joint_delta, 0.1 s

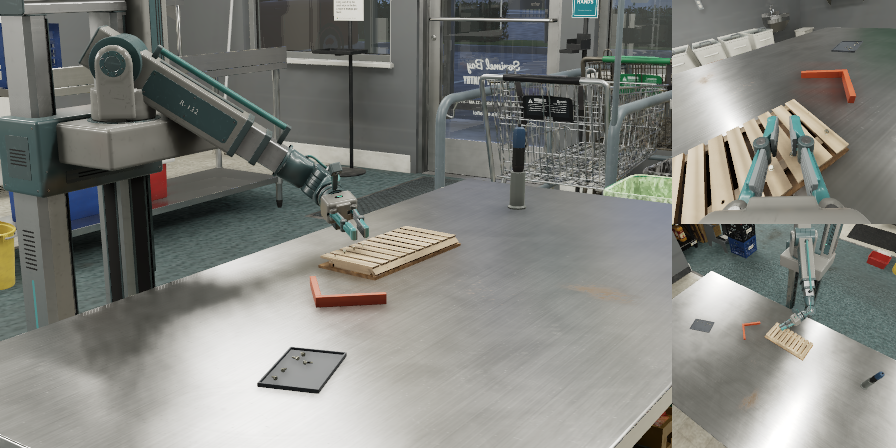R joints -39 57 32 32 -87 -65 -54, 578 162 70, 82 -50 -27, -54 -84 -10, 14. Torso joints 690. Base. Camera 1687 -1411 578, -58 78 -25, 80 59 -1

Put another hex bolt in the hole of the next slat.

R603537486486562622437500
